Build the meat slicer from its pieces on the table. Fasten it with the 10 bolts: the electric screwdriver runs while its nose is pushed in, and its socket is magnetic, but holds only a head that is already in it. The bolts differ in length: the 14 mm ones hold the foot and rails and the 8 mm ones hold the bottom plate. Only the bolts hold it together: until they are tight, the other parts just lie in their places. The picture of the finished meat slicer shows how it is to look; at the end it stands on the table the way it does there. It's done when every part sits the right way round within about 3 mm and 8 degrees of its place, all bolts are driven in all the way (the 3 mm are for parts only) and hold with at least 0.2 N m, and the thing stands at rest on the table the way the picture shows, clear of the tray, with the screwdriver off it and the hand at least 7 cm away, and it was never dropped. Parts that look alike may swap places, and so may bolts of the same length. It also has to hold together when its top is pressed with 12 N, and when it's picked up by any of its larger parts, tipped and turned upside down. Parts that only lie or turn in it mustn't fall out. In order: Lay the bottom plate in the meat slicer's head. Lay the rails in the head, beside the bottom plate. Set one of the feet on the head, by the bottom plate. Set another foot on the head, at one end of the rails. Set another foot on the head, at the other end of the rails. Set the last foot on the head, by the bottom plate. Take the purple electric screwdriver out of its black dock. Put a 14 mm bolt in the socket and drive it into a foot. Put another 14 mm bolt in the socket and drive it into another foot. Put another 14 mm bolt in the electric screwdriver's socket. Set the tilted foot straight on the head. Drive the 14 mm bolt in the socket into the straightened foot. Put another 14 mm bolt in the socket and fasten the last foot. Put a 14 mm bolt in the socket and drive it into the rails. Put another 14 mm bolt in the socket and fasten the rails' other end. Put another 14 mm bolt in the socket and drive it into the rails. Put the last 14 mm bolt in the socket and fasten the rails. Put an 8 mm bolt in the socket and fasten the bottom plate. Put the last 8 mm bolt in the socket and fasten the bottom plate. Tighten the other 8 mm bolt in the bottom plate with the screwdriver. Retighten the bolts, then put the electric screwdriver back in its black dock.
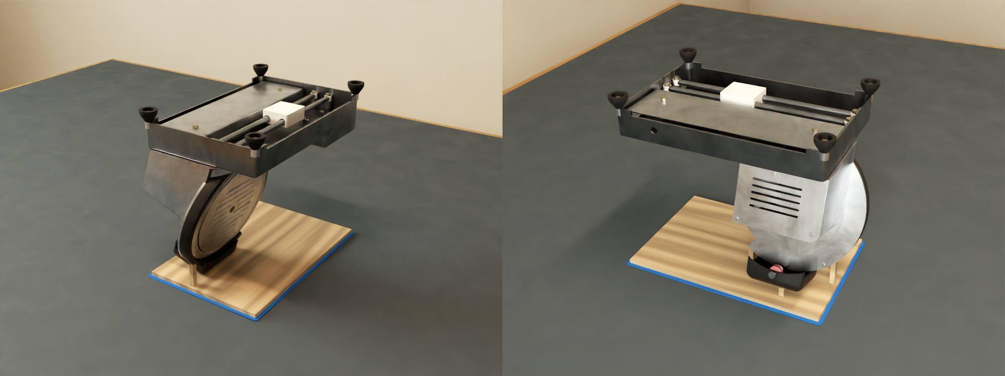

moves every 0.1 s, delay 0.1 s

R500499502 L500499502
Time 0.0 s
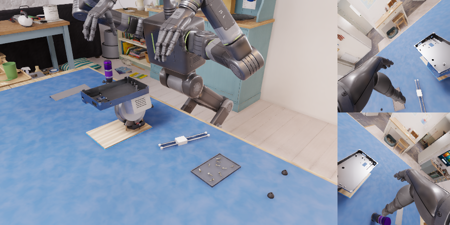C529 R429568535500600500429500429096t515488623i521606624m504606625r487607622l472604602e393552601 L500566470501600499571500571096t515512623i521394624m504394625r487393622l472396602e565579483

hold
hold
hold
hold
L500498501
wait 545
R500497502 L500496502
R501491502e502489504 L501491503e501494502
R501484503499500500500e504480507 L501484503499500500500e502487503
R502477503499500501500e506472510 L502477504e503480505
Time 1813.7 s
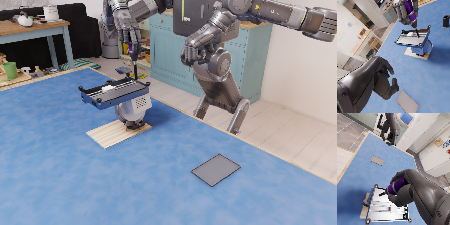C529 R465571500505600500543498410027t514528624i525570625m506571625r490543556l478542551e431568582 L520575463500600499598500517003t518467606i518440608m507457574r490460566l478461559e619544474

hold
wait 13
R500501501
R500506500
R500510500501500501500
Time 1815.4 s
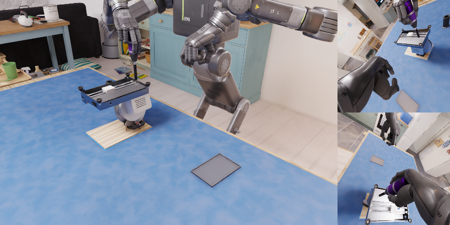C529 R465572500505600500543497410027t514528624i525570625m506571625r490543556l478542551e431569582 L520575463500600499598500517003t518467606i518440608m507457574r490460566l478461559e619544474

R500510501
R500507501
R500505502
R500502502
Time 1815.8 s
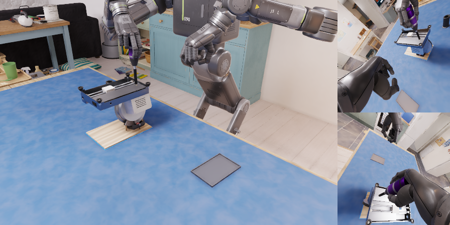C529 R465576500504600501543499410027t514528624i525570625m506571625r490543556l478542551e431571582 L520575463500600499598500517003t518467606i518440608m507457574r490460566l478461559e619544474

R500501502
hold
hold
R500499501
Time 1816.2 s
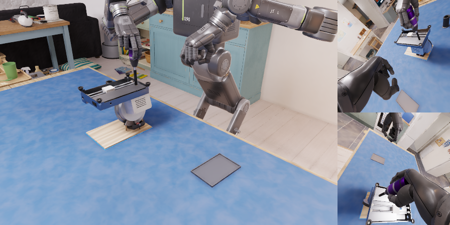C529 R465577500504600500543499410027t514528624i525570625m506570625r490543556l478542551e432571583 L520575463500600499598500517003t518467606i518440608m507457574r490460566l478461559e619544474

hold
hold
hold
R500498502
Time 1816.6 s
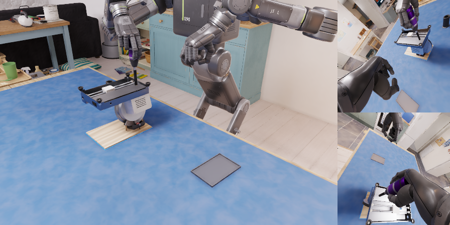C529 R465577500504600501543499410027t514528624i525570625m506570625r490543556l478542551e432571582 L520575463500600499598500517003t518467606i518440608m507457574r490460566l478461559e619544474

hold
Ri497487497
hold
hold
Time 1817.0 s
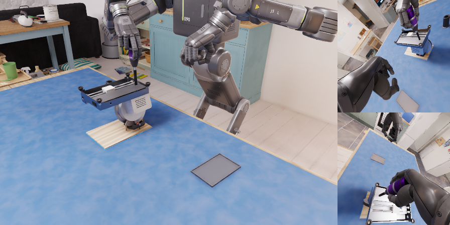C529 R465577500504600501543499410027t514528624i525570625m506570625r490543556l478542551e432571583 L520575463500600499598500517003t518467606i518440608m507457574r490460566l478461559e619544474

hold
hold
hold
hold
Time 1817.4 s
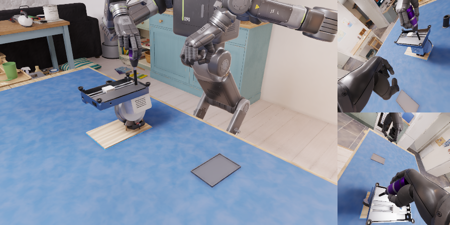C529 R465577500504600501543499410027t514528624i524570625m506571625r490543556l478542551e432571583 L520575463500600499598500517003t518467606i518440608m507457574r490460566l478461559e619544474

hold
hold
hold
hold
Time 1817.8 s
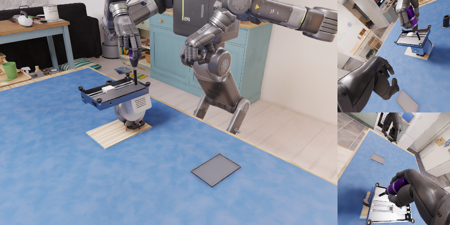C529 R465577500504600501543499410027t514528624i524570625m506571625r490543556l478542551e432571583 L520575463500600499598500517003t518467606i518440608m507457574r490460566l478461559e619544474

hold
R500499503
R500499503499496500500
R499499502500488500500
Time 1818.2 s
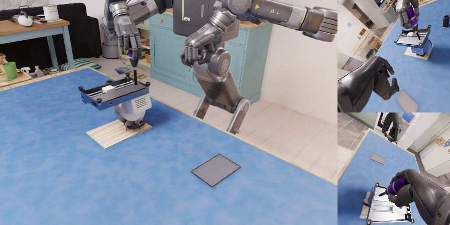C529 R465577500504600501543499410027t514528624i524570625m506571625r490543556l478542551e431571583 L520575463500600499598500517003t518467606i518440608m507457574r490460566l478461559e619544474

R499499500500483500500
R500499499500480500500
R501499500500480500500
R502498501500480500500
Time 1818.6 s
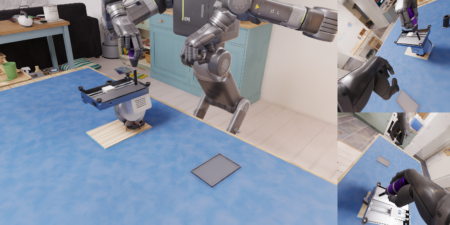C529 R465577500504600501560498420027t514528624i524570625m506571625r490543556l478542551e432570581 L520575463500600499598500517003t518467606i518440608m507457574r490460566l478461559e619544474

R502498502500480500500
R501499503500480500500
hold
R499498503500503499500
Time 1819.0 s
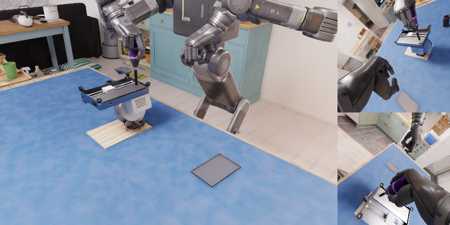C529 R465577500504600502580499440027t514528624i524570625m506571625r490543556l478542551e434567577 L520575463500600499598500517003t518467606i518440608m507457574r490460566l478461559e619544474

R498498503500515500500
R498499502499520500500
R499499501499521500500
R500498500500520500500
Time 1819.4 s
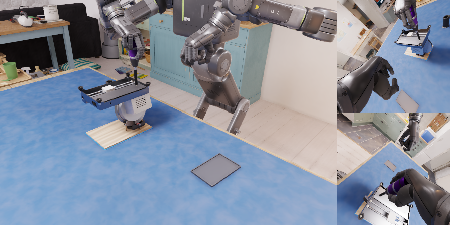C529 R465577500504600502572498430027t514528624i524570625m506571625r490543556l478542551e433569579 L520575463500600499598500517003t518467606i518440608m507457574r490460566l478461559e619544474

R501498500500520500500
R501499500500520500500
R502499502500520500500
R502499503500520500500
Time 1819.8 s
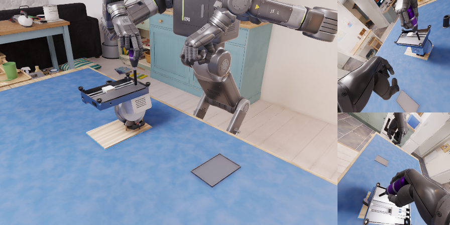C529 R465577500505600501549499413027t514528624i524570625m506571625r490543556l478542551e432570582 L520575463500600499598500517003t518467606i518440608m507457574r490460566l478461559e619544474

R502499503499520500500
R501499503500520500500
R500499503500520500500
R499499503500520500500
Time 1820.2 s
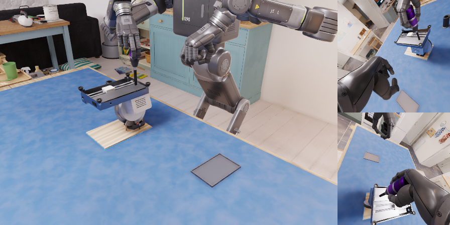C529 R465577500505600500524498403027t514528624i524570625m506571625r490543556l478542551e431572584 L520575463500600499598500517003t518467606i518440608m507457574r490460566l478461559e619544474

R498499502500520500500
R498499501500520500500
R499499500
R500499500500496500500
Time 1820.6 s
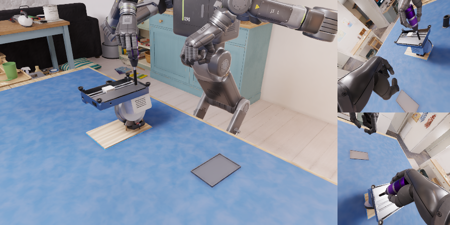C529 R465577501505600498496499400027t514528624i524570625m506571625r490543556l478542551e432572583 L520575463500600499598500517003t518467606i518440608m507457574r490460566l478461559e619544474

R501498500500485500500
R501499501500480500500
R501499501500479500500t503532487
R500498502500480500500i498486496
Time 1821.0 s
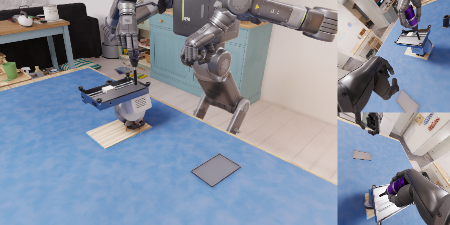C529 R465577500505600499509499400027t514528624i524570625m506571625r490543556l478542551e432572583 L520575463500600499598500517003t518467606i518440608m507457574r490460566l478461559e619544474

R500498502499484500500
R499498502499491500500
Ri498487497
hold
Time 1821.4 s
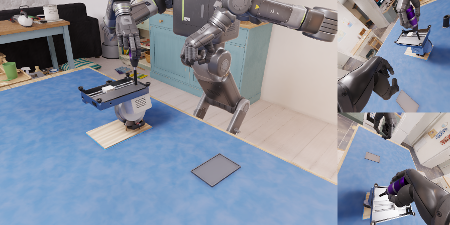C529 R465577500505600500530499405027t513528624i525570625m506571625r490543556l478542551e431571584 L520575463500600499598500517003t518467606i518440608m507457574r490460566l478461559e619544474

hold
Rm499481492e507509496
hold
hold
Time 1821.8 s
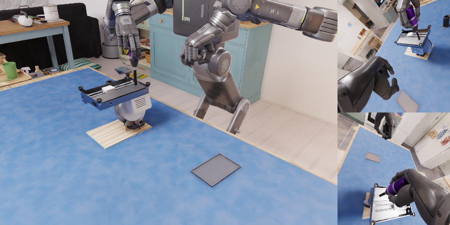C529 R465577500505600500530498405027t513528624i525570625m506571625r490543556l478542551e432572583 L520575463500600499598500517003t518467606i518440608m507457574r490460566l478461559e619544474

hold
R500499502500497500500m500482492
R499499502500490500500
R498499501500483500500
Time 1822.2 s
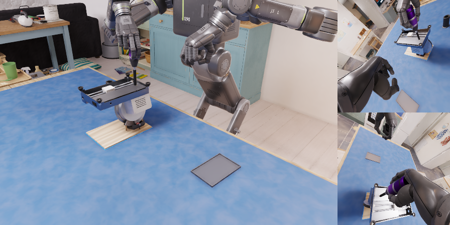C529 R465577500505600500531498405027t513528624i525570625m505571625r490543556l478542551e433574583 L520575463500600499598500518003t518467606i518440608m507457574r490460566l478461559e619544474

R499499500500480500500
R500499499500480500500
R501499500500480500500
R501499501500480500500
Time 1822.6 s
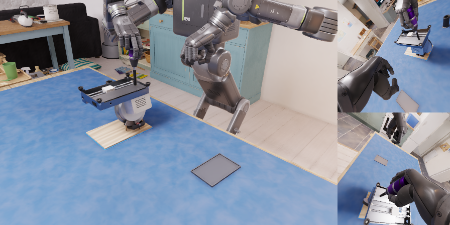C529 R465577500505600501554498416027t513528624i525570625m505571625r490543556l478542551e433572581 L520575463500600499598500517003t518467606i518440608m507457574r490460566l478461559e619544474

R502499502500480500500
R501498503499480500500
R500498504499480500500
R499499503500487500500
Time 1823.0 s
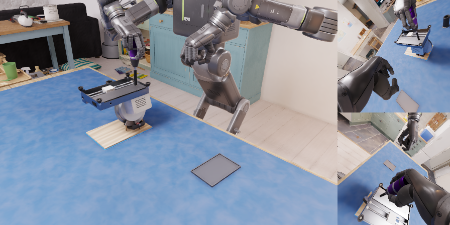C529 R465577500504600502575498434027t513528624i525570625m505571625r490543556l478542551e434569577 L520575463500600499598500517003t518467606i518440608m507457574r490460566l478461559e619544474

R498498502500501500500
R498498502500514500500
R498499501500520500500
R499499501500521500500
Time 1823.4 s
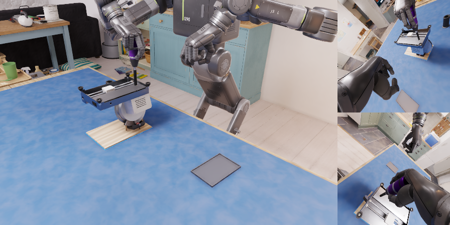C529 R465577500504600502577498436027t513528624i525570625m505571625r490543556l478542551e434569577 L520575463500600499598500517003t518467606i518440608m507457574r490460566l478461559e619544474

R501499500500520500500
R502498500500520500500
R503499501500520500500i498486496
R502499502499520500500
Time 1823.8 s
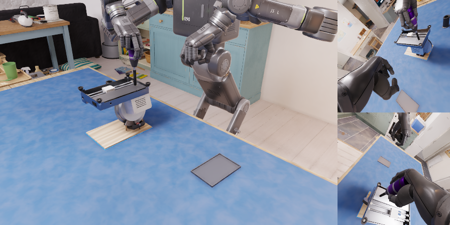C529 R465577500505600501556499417027t513528624i525570625m505571625r490543556l478542551e433571580 L520575463500600499598500517003t518467606i518440608m507457574r490460566l478461559e619544474

R502499504499520500500
R501499504500520500500
R500499504500520500500
R499499503500520500500
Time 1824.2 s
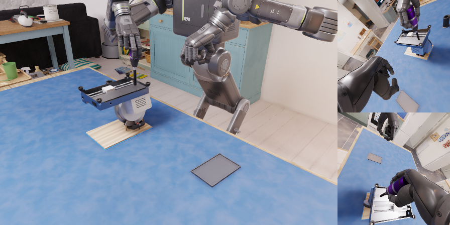C529 R465577500505600500531498405027t513528624i525570625m505570625r490543556l478542551e432573583 L520575463500600499598500517003t518467606i518440608m507457574r490460566l478461559e619544474

R498499502500520500500
R498499501500520500500
R499499500500520500500
R500499499500513500500
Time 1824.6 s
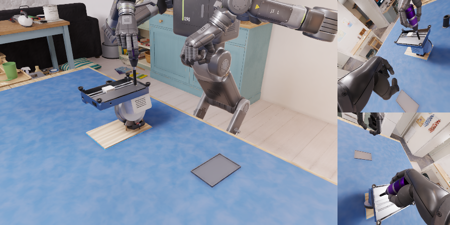C529 R465577501505600499504498400027t513528624i525570625m505570625r490543556l478542551e433574583 L520575463500600499598500517003t518467606i518440608m507457574r490460566l478461559e619544474

R501499499500498500500
R502499500500486501500
R501498502500481500500
R500499503500480500500
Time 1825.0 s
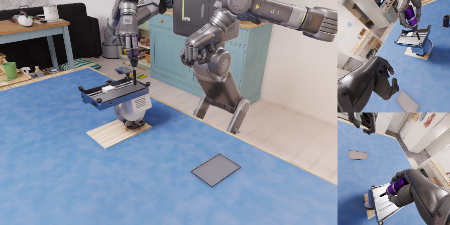C529 R465577500504600499501499400027t513528624i525570625m505570625r490543556l478542551e433574582 L520575463500600499598500517003t518467606i518440608m507457574r490460566l478461559e619544474

R499499503500479500500
R500499502499483500500
R500498502499491500500m501482493
R500498502500497500500
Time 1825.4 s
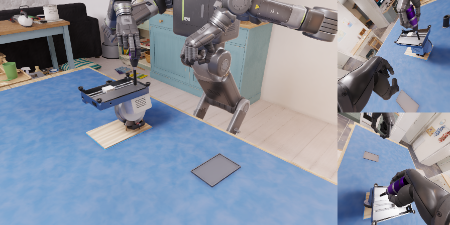C529 R465577500504600500527499404027t513528624i525570625m505570625r490543556l478542551e432573583 L520575463500600499598500517003t518467606i518440608m507457574r490460566l478461559e619544474

hold
hold
Re504505497
hold
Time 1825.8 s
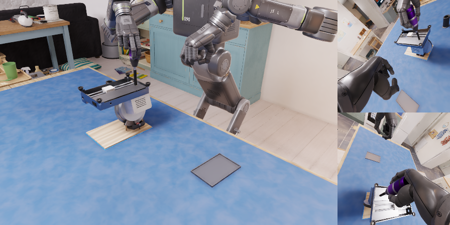C529 R465577500504600500530499405027t513528624i525569625m506571625r490543556l478542551e432573583 L520575463500600499598500517003t518467606i518440608m507457574r490460566l478461559e619544474

hold
hold
R499499501500497500500
R498499502500490500500
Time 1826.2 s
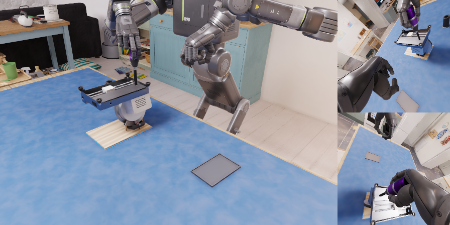C529 R465577500504600500530499405027t513528624i525569625m506571625r490543556l478542551e433574582 L520575463500600499598500517003t518467606i518440608m507457574r490460566l478461559e619544474

R498499501500484500500t505532487
R498499500500480500500
R499499499500480500500
R500499500500480500500
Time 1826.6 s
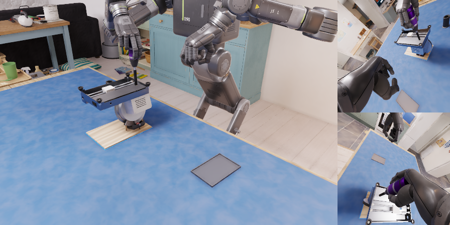C529 R465577500504600501548499412027t513528624i525569625m506571625r490543556l478542551e433573581 L520575463500600499598500517003t518467606i518440608m507457574r490460566l478461559e619544474

R502498500500480500500
R502498501499480500500
R502499502499480500500
R501499504500480499500
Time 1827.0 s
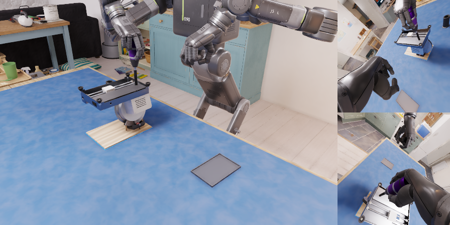C529 R465577500504600502570499429027t513528624i525570625m506571625r490543556l478542551e434570578 L520575463500600499598500517003t518467606i518440608m507457574r490460566l478461559e619544474

R500498504500486499500
R498498503500500500500t505532487
R498499503500513500500
R498499502500519500500
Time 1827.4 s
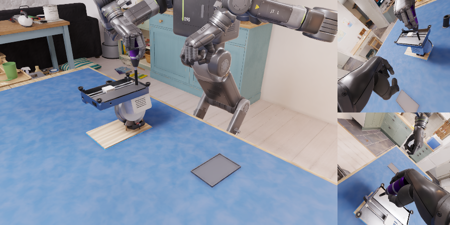C529 R465577500504600502581498442027t513528624i525569625m506571625r490543556l478542551e435569576 L520575463500600499598500517003t518467606i518440608m507457574r490460566l478461559e619544474

R498499501500521500500i497486496
R499498500500520500500
R501498499500520500500
R503499500500520500500t505532487
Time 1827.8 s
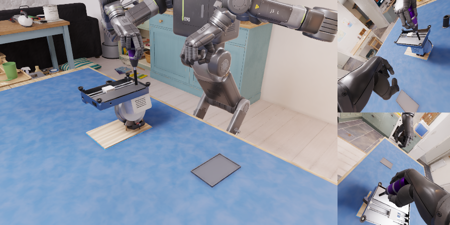C529 R464577500505600502562498422027t514528624i525570625m506571625r490543556l478542551e433571580 L520575463500600499598500517003t518467606i518440608m507457574r490460566l478461559e619544474

R503499501500521500500
R503499503499520500500
R502499504499520500500
R501499504500520500500
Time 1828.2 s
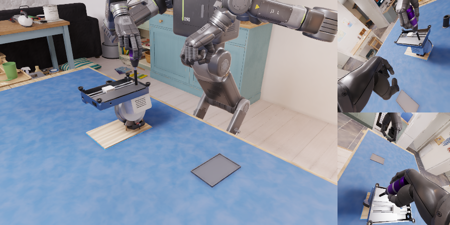C529 R465577500505600500538498408027t514528624i525570625m506571625r490543556l478542551e433573582 L520575463500600499598500517003t518467606i518440608m507457574r490460566l478461559e619544474

R499499504500520500500
R498499503500520500500
R498499502500520500500
R499499501500519500500
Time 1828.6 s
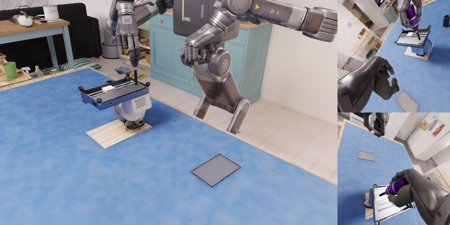C529 R465577501505600499511498401027t514528624i525570625m506571625r490543556l478542551e433574583 L520575463500600499598500517003t518467606i518440608m507457574r490460566l478461559e619544474

R499499499500514501500
R500499498500500501500
R501499499500487500500
R501499501500480500500
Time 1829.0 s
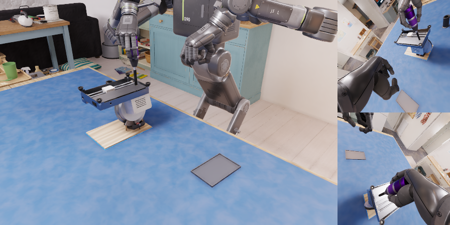C529 R465577500504600498494499400027t514528624i525570625m506571625r490543556l478542551e434574582 L520575463500600499598500517003t518467606i518440608m507457574r490460566l478461559e619544474

R501498502500480500500
R500499503500480500500
R500499502500483500500
R500499502500490500500
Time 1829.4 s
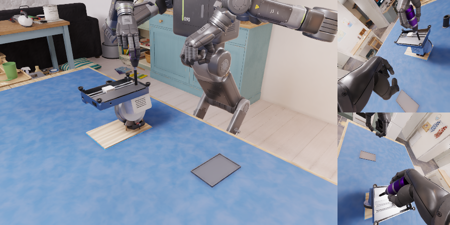C529 R465577500504600500521499402027t514528624i525570625m506571625r490543556l478542551e433574582 L520575463500600499598500517003t518467606i518440608m507457574r490460566l478461559e619544474

R500499502
hold
hold
Re504505498
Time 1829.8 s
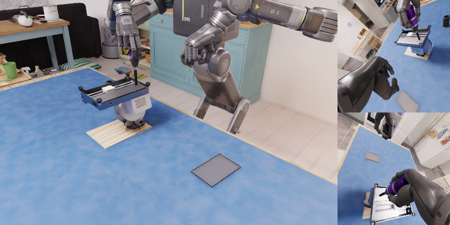C529 R465577500504600500530499405027t514528624i525570625m506571625r490543556l478542551e433573582 L520575463500600499598500517003t518467606i518440608m507457574r490460566l478461559e619544474

hold
hold
R500499501500500500500
R500498501t504532487
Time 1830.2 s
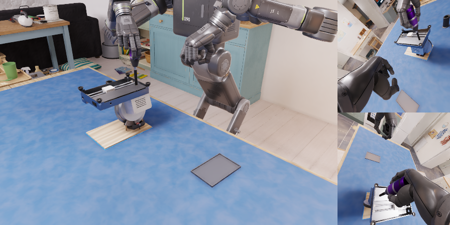C529 R465577500504600500530499405027t514528624i525570625m506571625r490543556l478542551e434575582 L520575463500600499598500517003t518467606i518440608m507457574r490460566l478461559e619544474

R500497502
R500495502
R500494502
R500494501
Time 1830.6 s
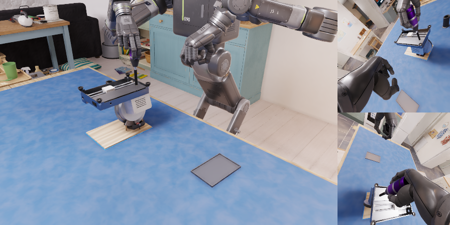C529 R465576500504600500530499405027t514528624i525570625m506571625r490543556l478542551e434574582 L520575463500600499598500517003t518467606i518440608m507457574r490460566l478461559e619544474

hold
hold
hold
Rt503532487
hold
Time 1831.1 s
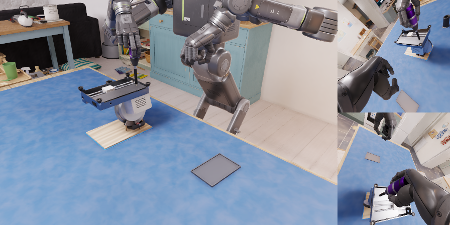C529 R465576500504600500530499405027t514528624i525570625m506571625r490543556l478542551e434574581 L520575463500600499598500517003t518467606i518440608m507457574r490460566l478461559e619544474

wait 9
Rt504532487
hold
hold
hold
hold
hold
R499498501500495499500
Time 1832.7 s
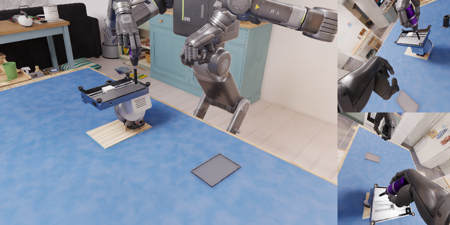C529 R465576500504600500530499405027t514528624i525570625m506571625r490543556l478542551e434574581 L520575463500600499598500517003t518467606i518440608m507457574r490460566l478461559e619544474

R497499501501487499500
R497500500501486499500
R498501501
R500501501t505532487
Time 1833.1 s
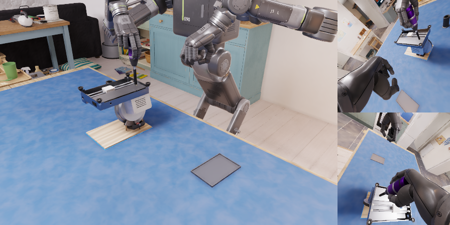C529 R464576500506600502543500410027t514528624i525570625m506571625r490543556l478542551e434573581 L520575463500600499598500517003t518467606i518440608m507457574r490460566l478461559e619544474

hold
R501499502
R500500502
hold
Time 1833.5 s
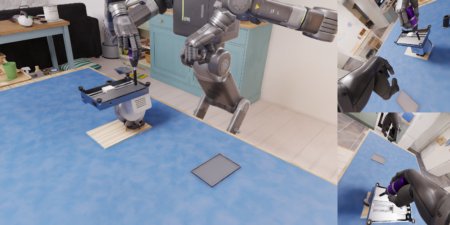C529 R465577500506600502543499410027t514528624i525570625m506571625r490543556l478542551e434573581 L520575463500600499598500517003t518467606i518440608m507457574r490460566l478461559e619544474

hold
R500499502
hold
hold
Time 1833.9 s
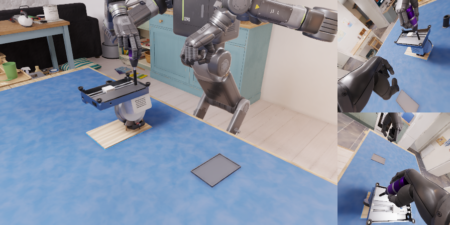C529 R464577500506600502543499410027t514528624i525570625m506571625r490543556l478542551e434573581 L520575463500600499598500517003t518467606i518440608m507457574r490460566l478461559e619544474

Rt504532487
R500498501
hold
hold
